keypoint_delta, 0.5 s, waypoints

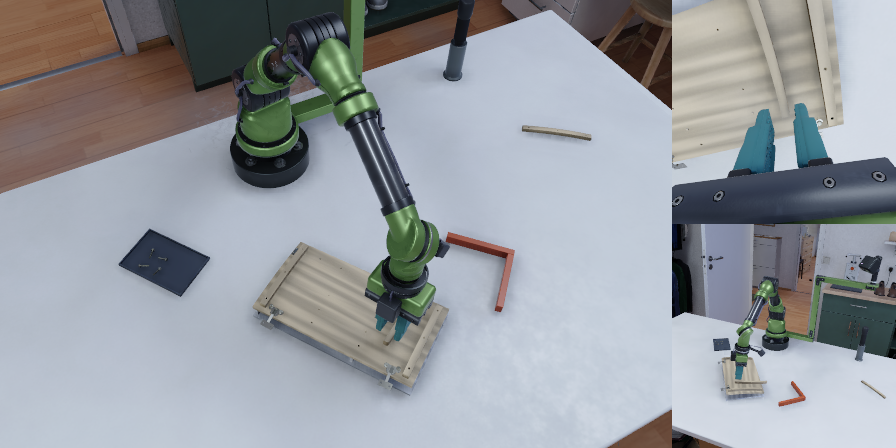R 89 883 433, -6 99 -10, 83 0 -55, 23. Camera 967, 0 81 59, 100 0 0

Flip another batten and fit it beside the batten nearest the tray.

R495530492503500498496500503
